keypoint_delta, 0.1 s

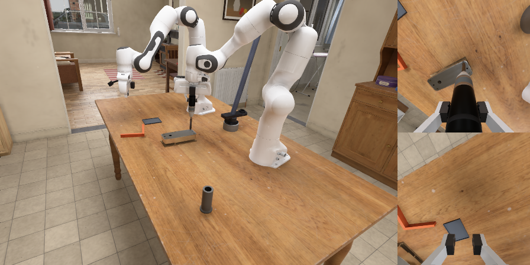R -432 460 1388, -1 100 -1, -9 0 100, 24. L -10 398 1182, 0 100 0, 100 0 -3, 37. Camera 630, 3 45 89, 100 -6 0

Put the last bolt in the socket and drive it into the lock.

R500500500 L500499500490501500510501499
